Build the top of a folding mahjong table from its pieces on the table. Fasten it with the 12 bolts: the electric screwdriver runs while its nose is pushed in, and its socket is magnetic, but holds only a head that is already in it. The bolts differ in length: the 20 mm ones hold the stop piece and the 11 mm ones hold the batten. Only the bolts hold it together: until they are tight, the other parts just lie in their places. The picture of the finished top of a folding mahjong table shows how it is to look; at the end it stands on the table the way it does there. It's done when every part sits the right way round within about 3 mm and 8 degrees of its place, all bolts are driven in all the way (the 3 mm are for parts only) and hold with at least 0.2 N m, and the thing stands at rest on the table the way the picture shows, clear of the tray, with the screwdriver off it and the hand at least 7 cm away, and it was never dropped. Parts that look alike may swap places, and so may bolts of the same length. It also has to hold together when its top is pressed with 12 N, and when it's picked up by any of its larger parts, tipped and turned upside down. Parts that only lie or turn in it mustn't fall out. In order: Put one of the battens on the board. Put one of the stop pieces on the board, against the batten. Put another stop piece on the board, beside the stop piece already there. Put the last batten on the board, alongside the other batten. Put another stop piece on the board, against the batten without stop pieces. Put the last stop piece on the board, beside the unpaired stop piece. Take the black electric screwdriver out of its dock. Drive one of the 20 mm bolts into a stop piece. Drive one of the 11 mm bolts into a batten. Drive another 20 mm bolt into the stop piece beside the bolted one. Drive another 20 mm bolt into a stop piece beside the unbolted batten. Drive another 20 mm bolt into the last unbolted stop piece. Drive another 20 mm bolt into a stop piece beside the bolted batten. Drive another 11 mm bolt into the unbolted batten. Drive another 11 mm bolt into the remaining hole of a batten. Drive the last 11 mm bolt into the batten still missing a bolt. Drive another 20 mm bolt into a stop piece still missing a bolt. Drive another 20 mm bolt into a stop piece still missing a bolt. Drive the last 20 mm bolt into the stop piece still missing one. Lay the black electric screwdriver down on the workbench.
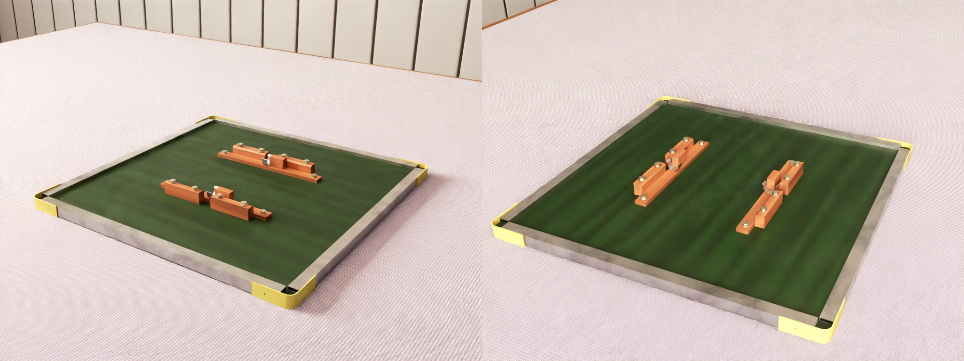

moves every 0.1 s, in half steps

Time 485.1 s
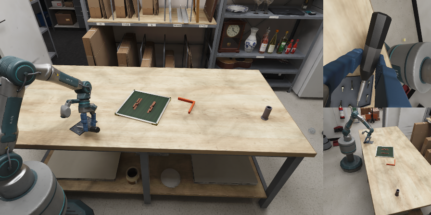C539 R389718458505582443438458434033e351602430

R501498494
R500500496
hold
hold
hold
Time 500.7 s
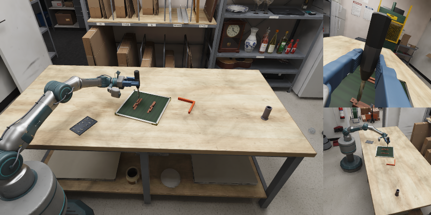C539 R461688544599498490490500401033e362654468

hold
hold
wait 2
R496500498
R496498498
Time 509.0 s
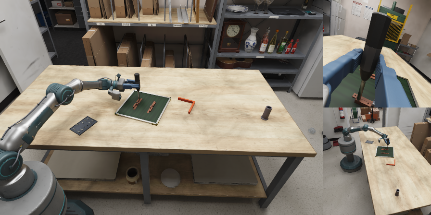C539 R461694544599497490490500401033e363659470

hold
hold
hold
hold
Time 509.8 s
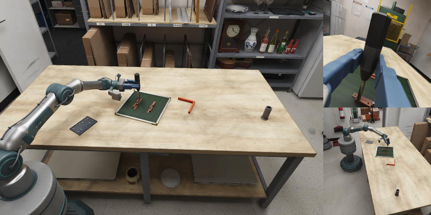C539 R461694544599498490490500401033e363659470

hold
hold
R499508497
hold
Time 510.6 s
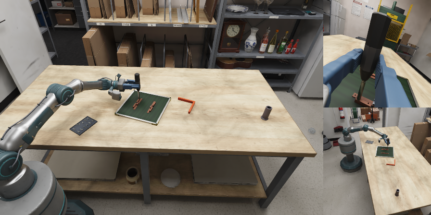C539 R461694544599498490490500401033e363659470

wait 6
R499502497502500501500
R502492496503500504500
R510492489509500509500
R519500476520500517500
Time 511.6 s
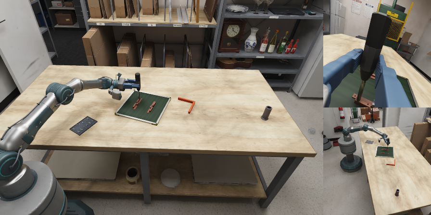C539 R462693544599502489489502401033e363657469

R526506466527500523500
R529510465527500525500
R529514465527502525500
R528516467527502525500
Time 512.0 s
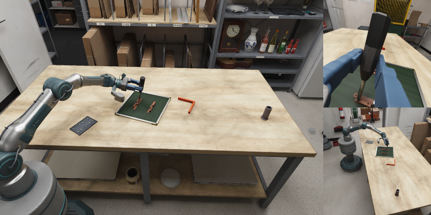C539 R468696538597522493488520403033e366645463

R524514470524502523500
R519510476520500519500
R514502480517500515500
R512490481514500512500
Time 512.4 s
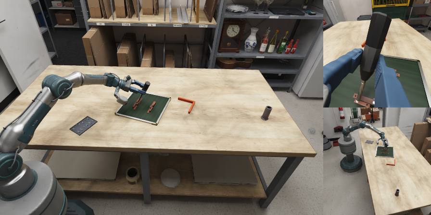C539 R473699533593538497484532407033e369639458

R515480479511500510500
R518474478509500509500
R514476482506500505500
hold
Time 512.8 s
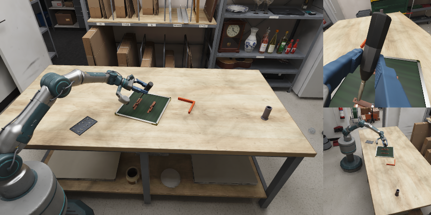C539 R477696529590544499481537409033e371634453

R497492496
hold
hold
hold
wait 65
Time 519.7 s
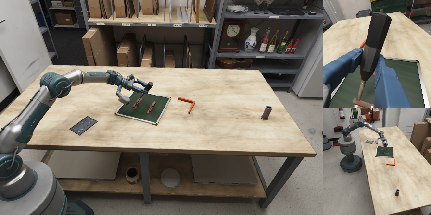C539 R477696529590544499481537409033e371633453

R494486495502500501500
R487478486501500503500
R468484470501502512500
R448500453501504521500
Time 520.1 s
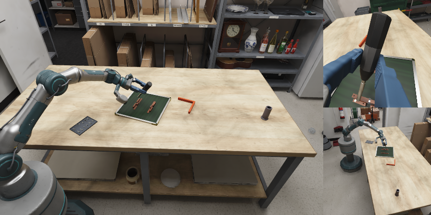C539 R474694526588547499480537409033e369629451

R432512440501506525500
R423518431502506526500
R417520429502506526500
R415520429502506523500
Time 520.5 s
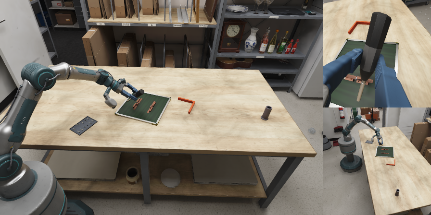C539 R457698511577563497470533411033e363615442

R413518429501506521500
R414520427502506519500
R412520426502506519500
R409522428502506519500
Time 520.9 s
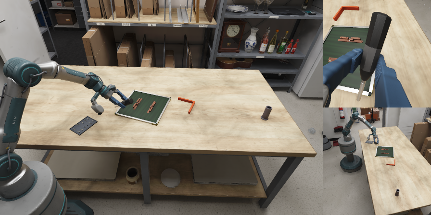C539 R439703496568573495462530412033e356604432

R409522431503506520500
R414524431503506520500
R417526433505506521500
R416528437505508521500
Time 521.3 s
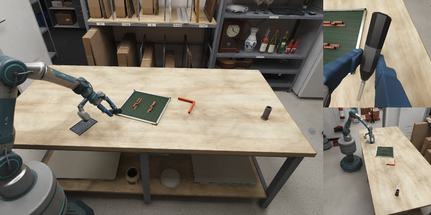C539 R421709482558582496455527415033e349597422

R421528444506508523500
R432526452505506521500
R448522462505504516500
R457518474503504511500
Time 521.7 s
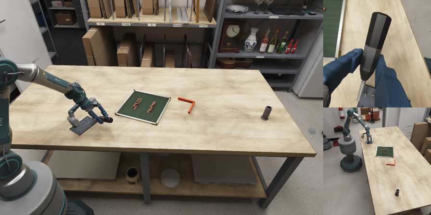C539 R409715473547588497449524418033e345593415

R469516486
R479512496
R489506499
hold
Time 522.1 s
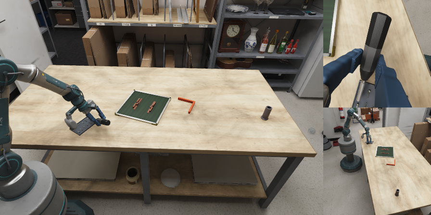C539 R405718473545589496448523418033e344593416

hold
R498496499
hold
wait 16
R496496500
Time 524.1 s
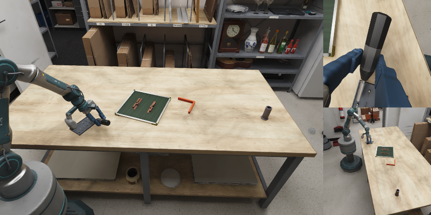C539 R405718473545589496447523418033e344593416

R492498503
R489500503
R488502505
R488502505
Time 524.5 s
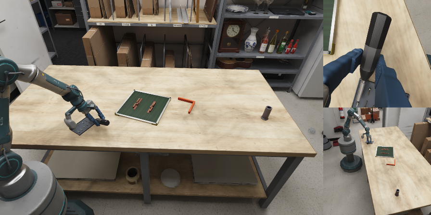C539 R403719474545589496447523418033e344593417

R487502507
R486502506
R488502505
R491500504
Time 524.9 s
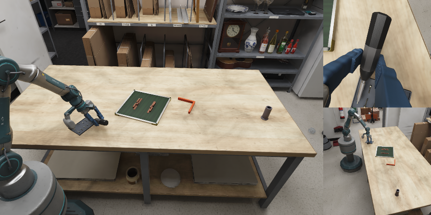C539 R401721476545589497447523418033e344594419

R495498502
R496496498500500500500
hold
hold
R498496499
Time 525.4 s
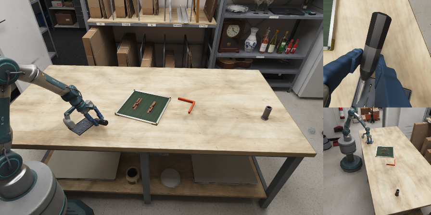C539 R401721476545589497447523418033e344594419

R498498504501496498500
R499500511499492497500
R498498513498492499500
R496498512498494499500
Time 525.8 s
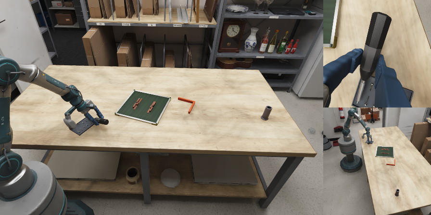C539 R401721478544590499451523416033e344594419

R493498510499496497500
R494496508
R494496508497498496500
R493496505
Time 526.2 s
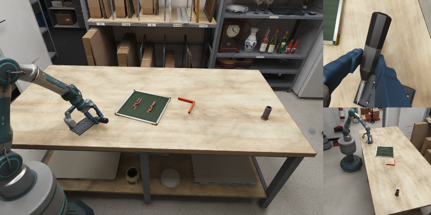C539 R400721480544590500453523415033e343594420

R494496499492504503500
R492496498481508511500
R492494498474512516500
R492494498471514517500
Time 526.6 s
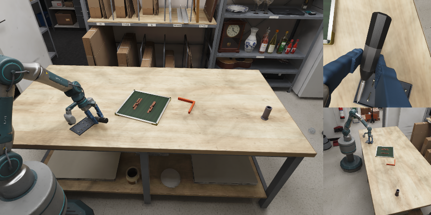C539 R399721480537592488447510416033e345597424

R492494498478510511500
hold
hold
hold
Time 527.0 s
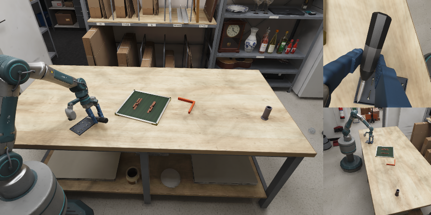C539 R398720479531592478443499418033e347599428

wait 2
R496496500
R496492498
R496490500
R495490502
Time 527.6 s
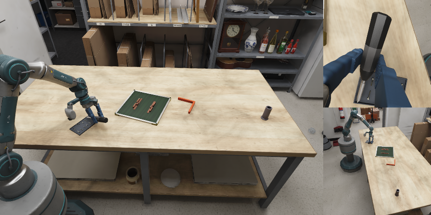C539 R398719479532592477442499418033e347599427

R495490502
R498490499
R503488495
R507484486
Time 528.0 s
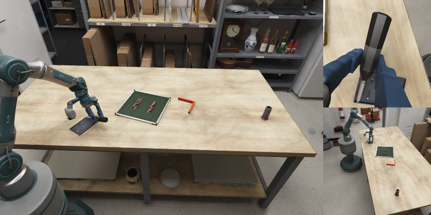C539 R399718479531592477443499418033e347599427

R511480479502500501500
R513478471
R510480471
R505486482
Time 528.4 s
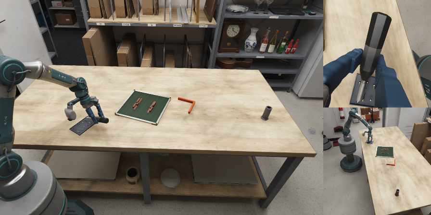C539 R401715474531592478443499418033e347596422

hold
hold
hold
hold
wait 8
